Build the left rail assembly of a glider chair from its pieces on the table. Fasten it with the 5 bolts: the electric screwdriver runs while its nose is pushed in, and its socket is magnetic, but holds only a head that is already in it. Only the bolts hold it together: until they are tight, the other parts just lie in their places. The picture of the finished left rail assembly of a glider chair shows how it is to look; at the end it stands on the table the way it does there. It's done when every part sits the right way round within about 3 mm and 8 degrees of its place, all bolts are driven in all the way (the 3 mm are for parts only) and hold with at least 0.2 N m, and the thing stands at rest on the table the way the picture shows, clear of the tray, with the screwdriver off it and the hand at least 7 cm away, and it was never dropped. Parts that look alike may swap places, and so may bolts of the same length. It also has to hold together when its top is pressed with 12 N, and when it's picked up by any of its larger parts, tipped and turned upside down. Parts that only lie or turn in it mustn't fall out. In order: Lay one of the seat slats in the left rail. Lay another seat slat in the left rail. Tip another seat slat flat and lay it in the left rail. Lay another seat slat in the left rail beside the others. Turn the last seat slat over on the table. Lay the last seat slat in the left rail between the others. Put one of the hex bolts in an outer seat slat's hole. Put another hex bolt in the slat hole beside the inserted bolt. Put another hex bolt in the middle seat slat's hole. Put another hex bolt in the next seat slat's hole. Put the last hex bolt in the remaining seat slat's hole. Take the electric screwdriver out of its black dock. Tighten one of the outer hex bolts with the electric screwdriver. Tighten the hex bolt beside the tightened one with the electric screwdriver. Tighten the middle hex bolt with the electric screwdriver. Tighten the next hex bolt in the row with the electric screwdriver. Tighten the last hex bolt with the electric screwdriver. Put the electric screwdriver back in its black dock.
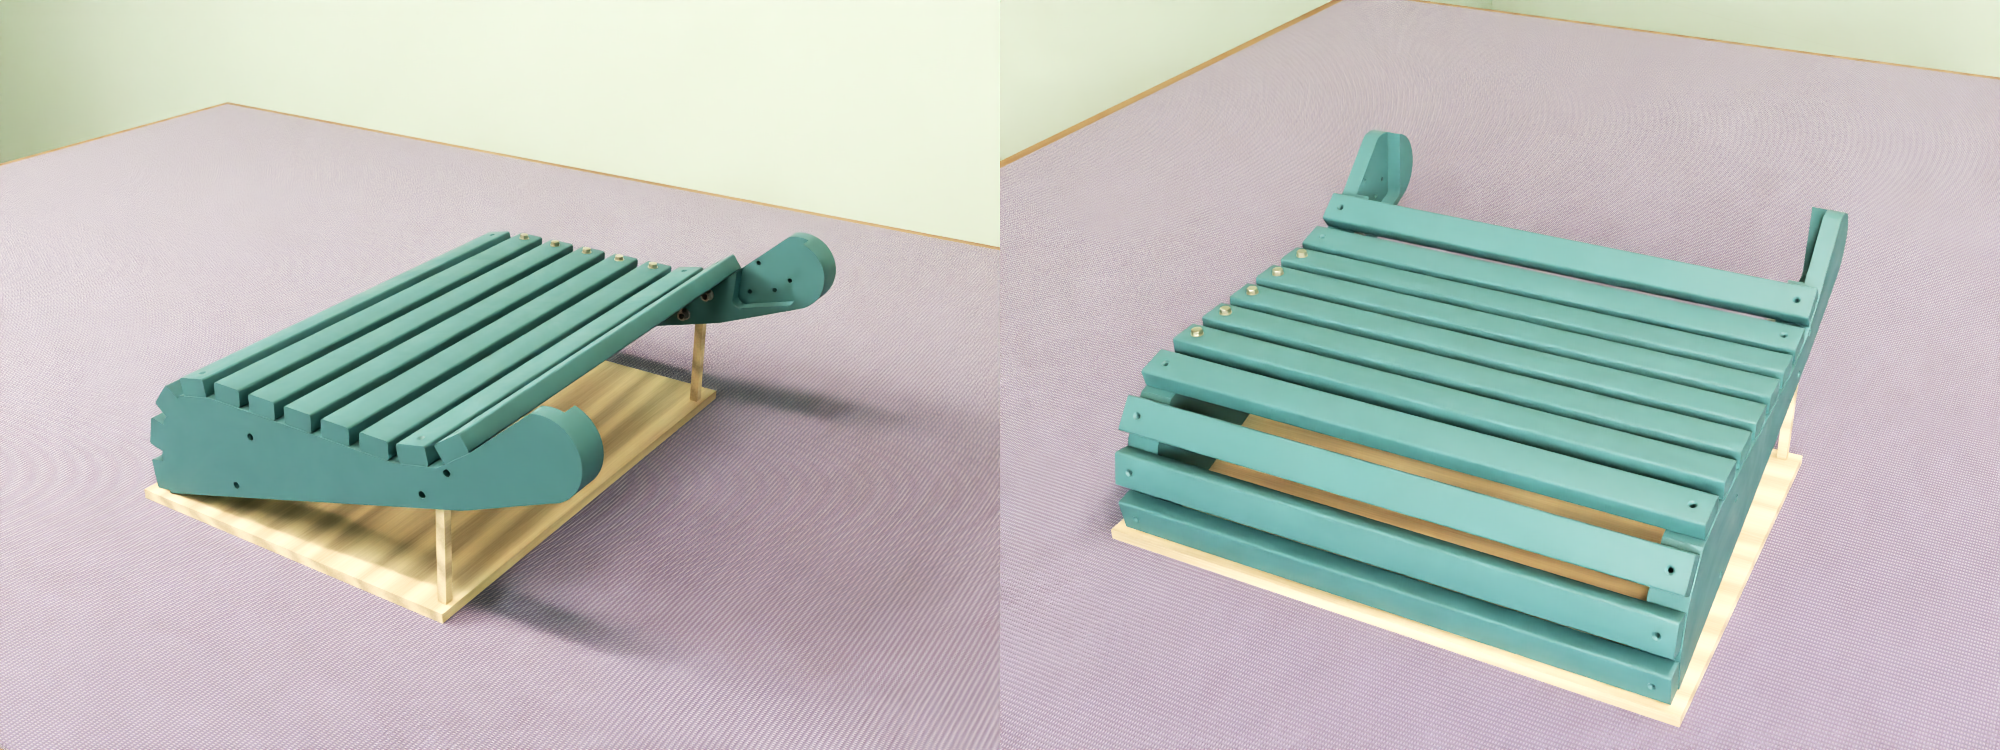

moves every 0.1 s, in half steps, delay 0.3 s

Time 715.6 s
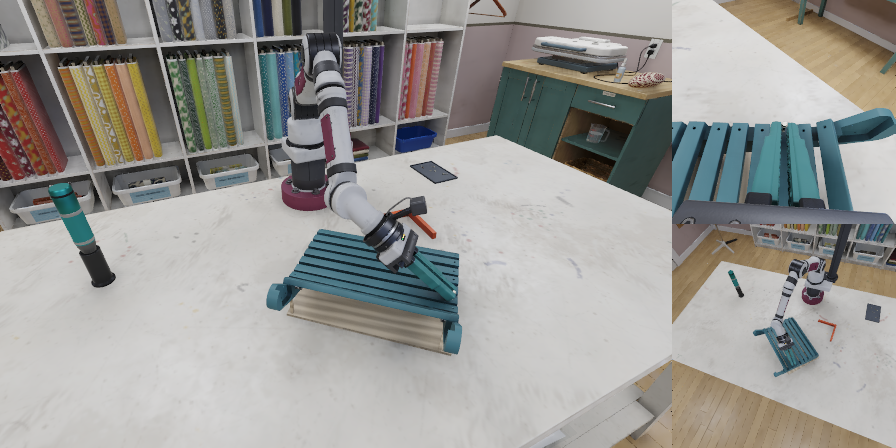C534 R552616363575561474466502406006

hold
hold
hold
hold
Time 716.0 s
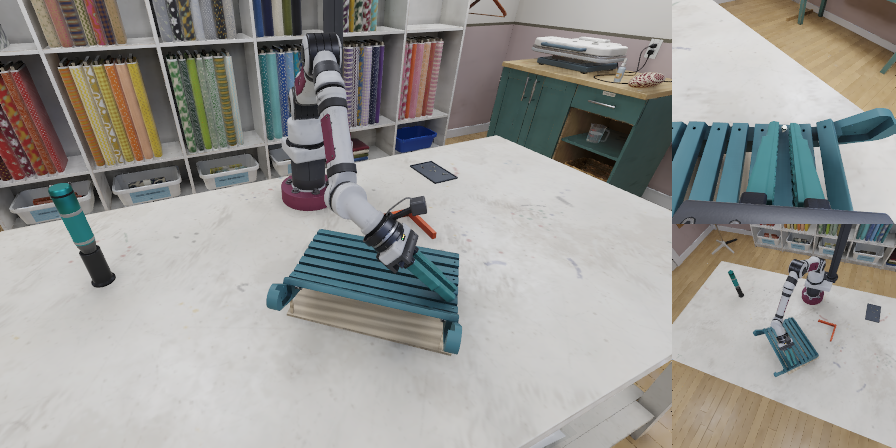C534 R552616363575561474466502406011

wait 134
R496490502
R497480506500498500504
R518476520504494500500
R548478538510488497500
R569484551513482495500
R581492561516480496500
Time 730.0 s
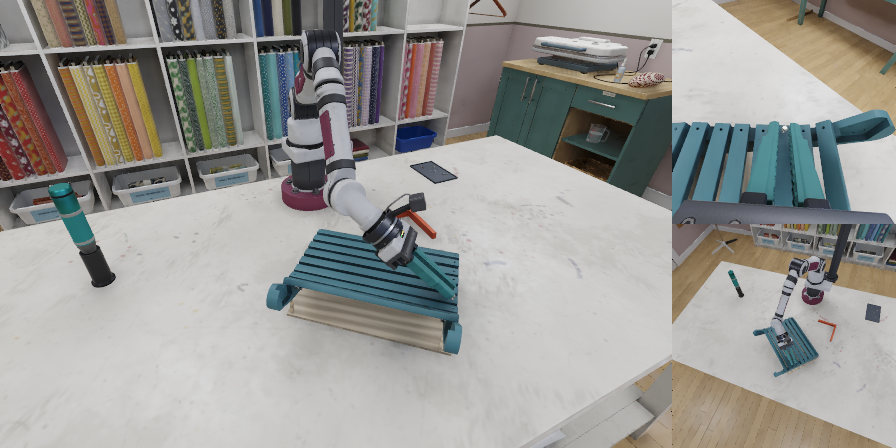C534 R551614364575561475467502406011

R584498566518480499500
R581498570518478499500
R578500576519478501500
R574504578519480501500
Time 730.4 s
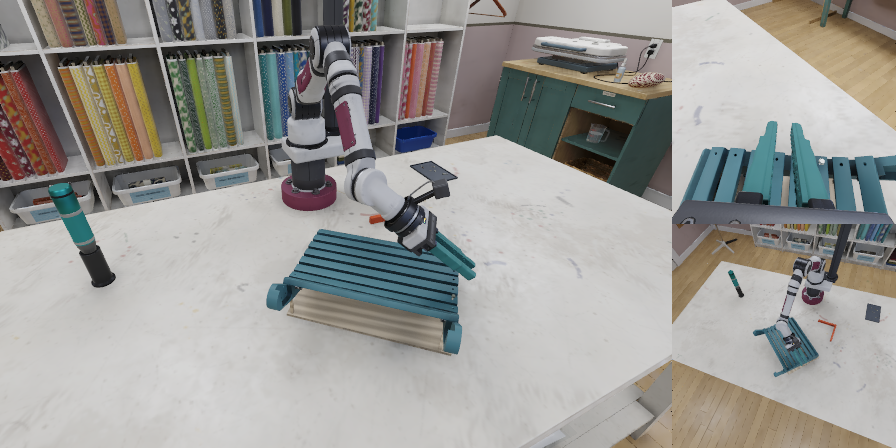C534 R565610374578561489477511403015

R569506581520480503500
R565508586519478506500
R564508588518478508500
R561508592518480508500
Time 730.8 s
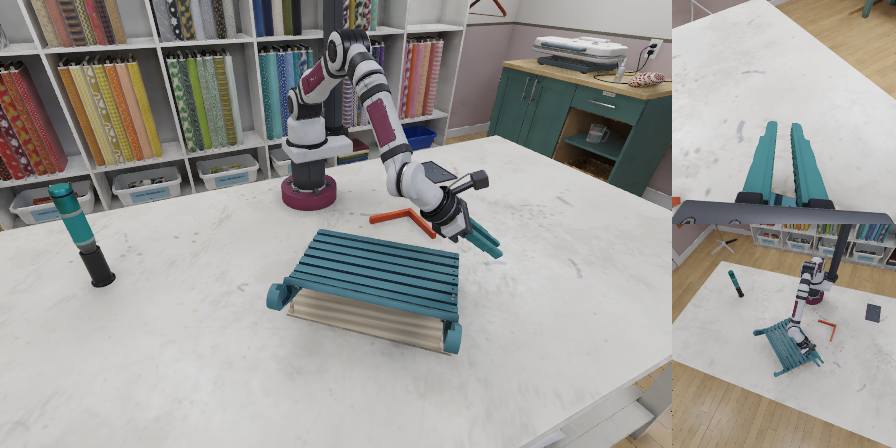C534 R581611390578562509492524403015

R556508595517480511500
R547508595518480513500
R542510598518480516500
R539510602516480516500
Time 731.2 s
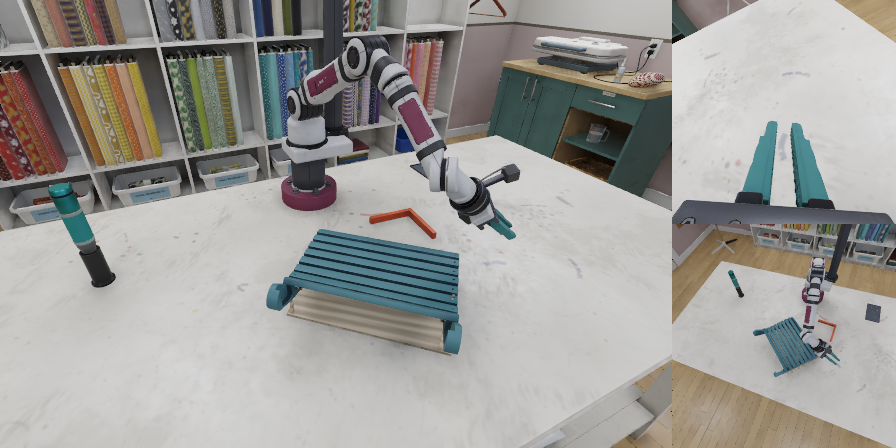C534 R595612409571564529504537407015

R534510604515482519500
R528512606513482520500
R523512606511482521500
R520512608511482524500
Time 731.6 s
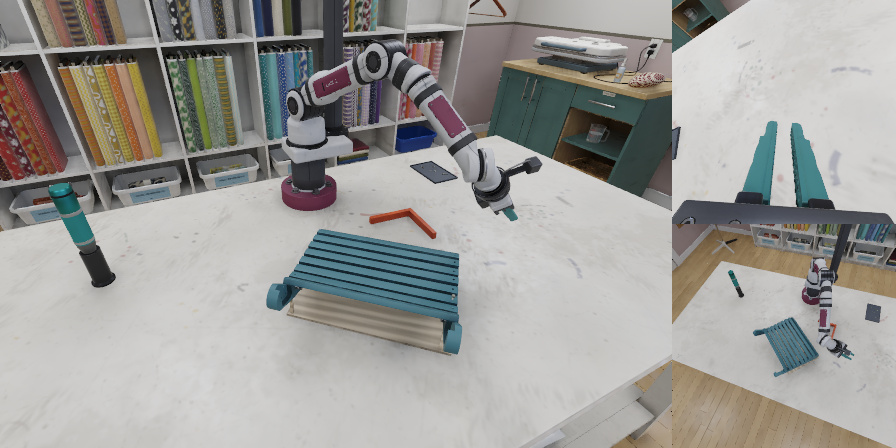C534 R605614431558567546512549414015

R516512605507484526500
R511514603505484527500
R505514602504484528500
R500514605501486531500
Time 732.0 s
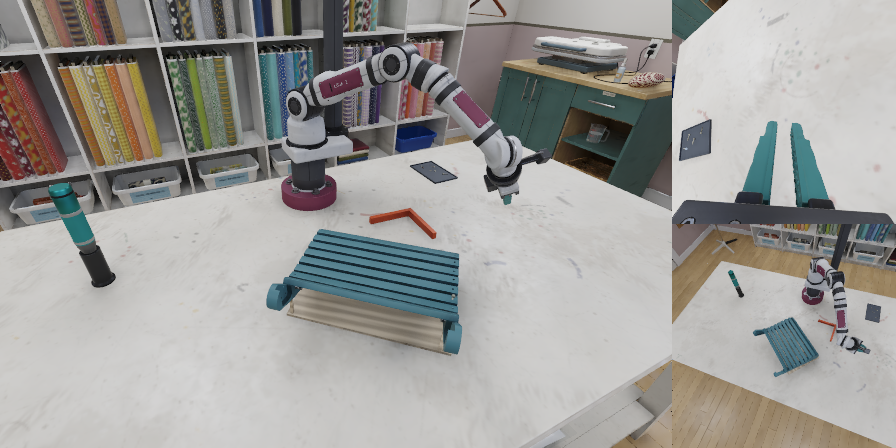C534 R610617454539571558514558420015

R495512605498488530500
R492512602496488530500
R486512601492488532500
R481512599488490532500
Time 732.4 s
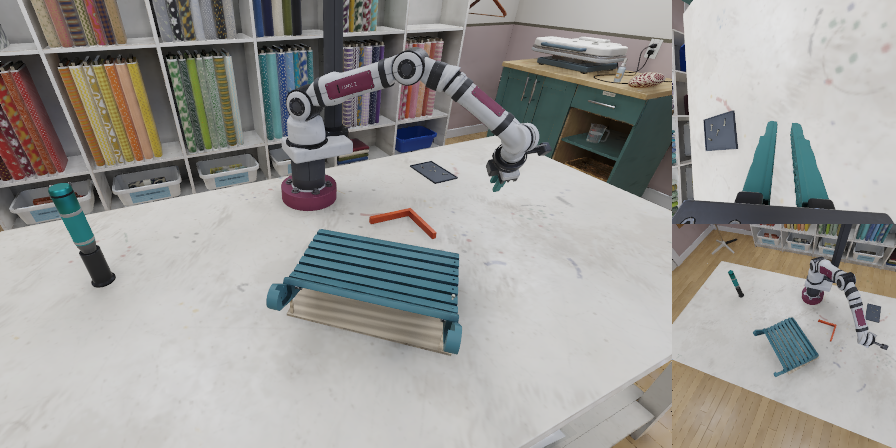C534 R611620476516576563510562422015

R477512597485490531500
R475510593482492530500
R471510593479494528500
R467508595475496525500
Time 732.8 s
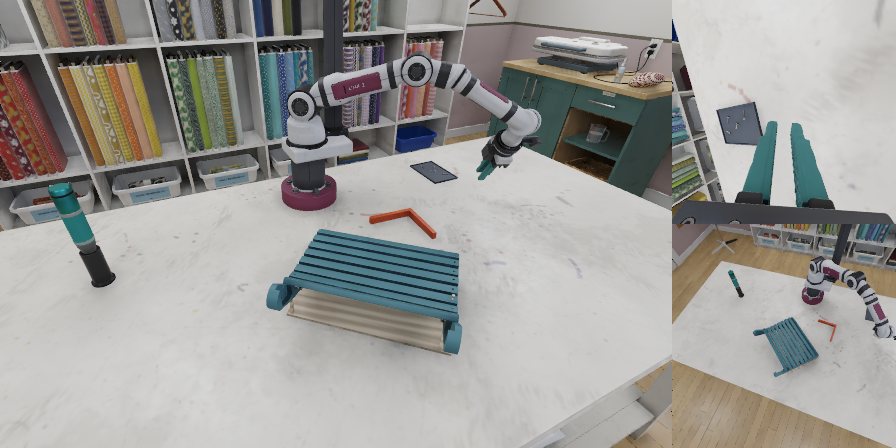C534 R608623498493581558502558419015

R464508592469498523500
R463506591469498522500
R462506589467500518500
R458506586464502513500
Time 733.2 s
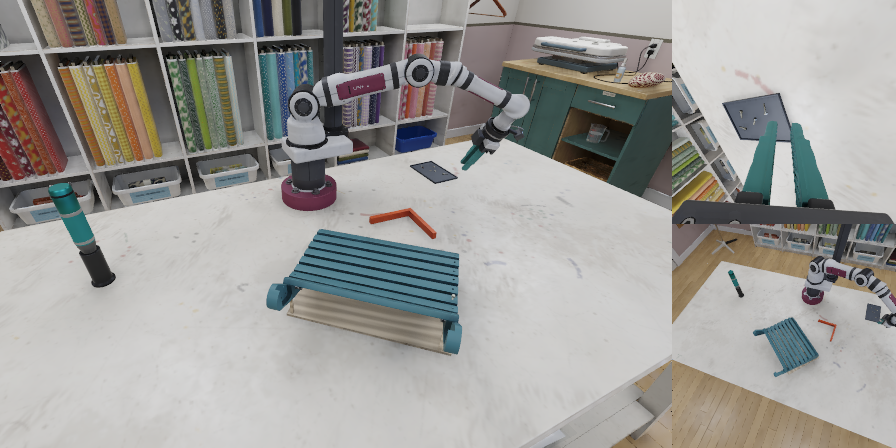C534 R601625518472586543495543410015

R461510578465504507500
R466516566471504505500
R477524542481502503500
R493524520
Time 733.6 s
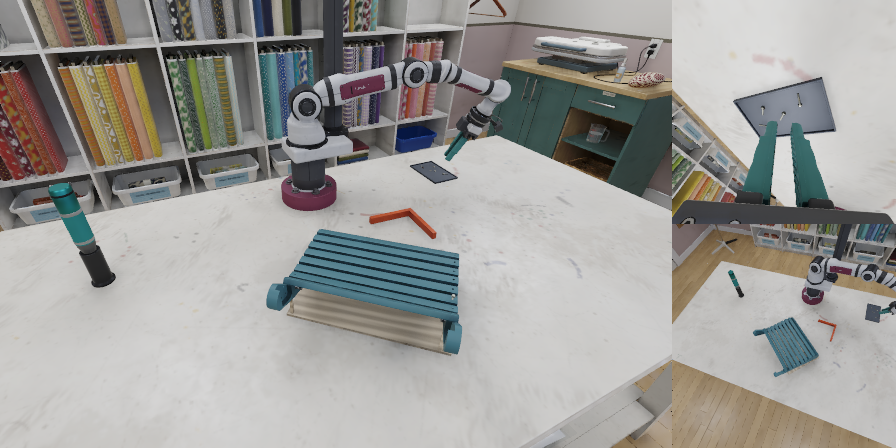C534 R593626537461590520491517402015

R501516506
R501508502500500500500
hold
hold
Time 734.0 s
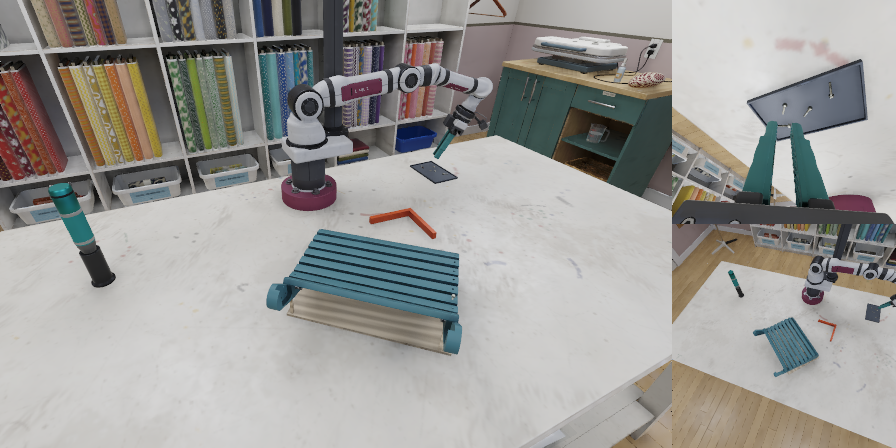C534 R588630547459591506489502401015

hold
hold
hold
hold
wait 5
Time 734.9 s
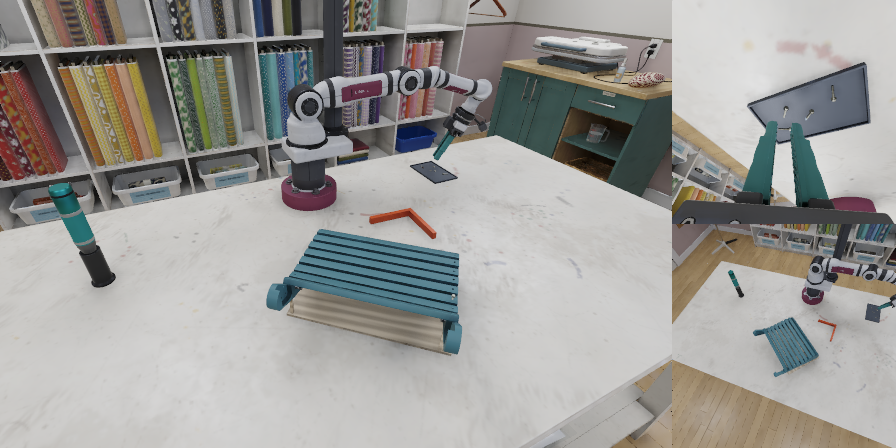C534 R588631547459591506489502401015

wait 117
R499494498
R497484499
R497476490500506504500
R494472476500512509500
R493486463502516512500
R494510460503518514500
R495524471501514511500
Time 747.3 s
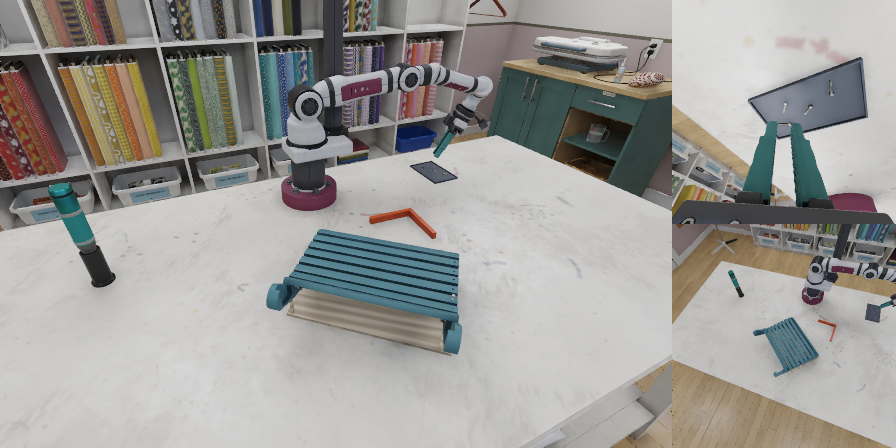C534 R588628546458590507488502401015

R498524488500506504500
R500516496
R502506499
hold
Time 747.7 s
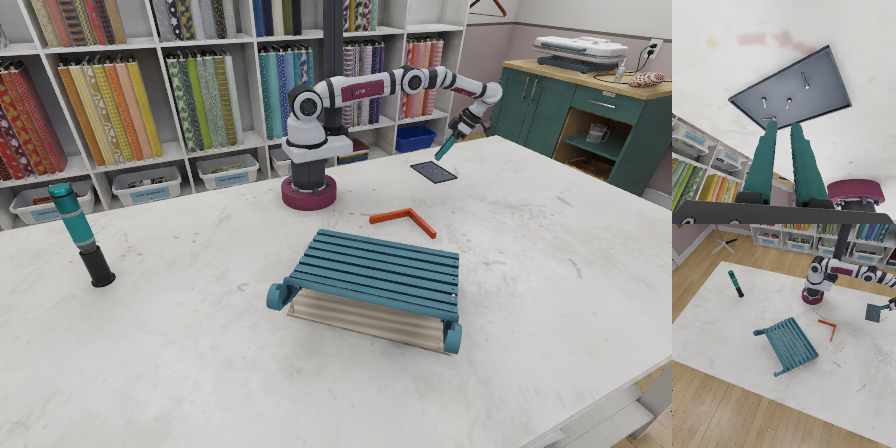C534 R587629539452586514476502403015

hold
hold
hold
hold
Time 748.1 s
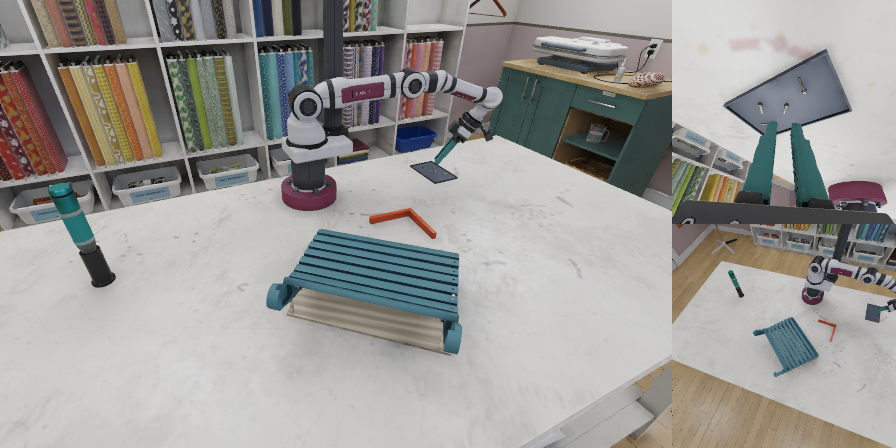C534 R587631539451586514475502403015

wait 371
R499494498
R497484499
R498476496504492498500
R502478492510476493500
R506484490515462490500
R507494487516454487500
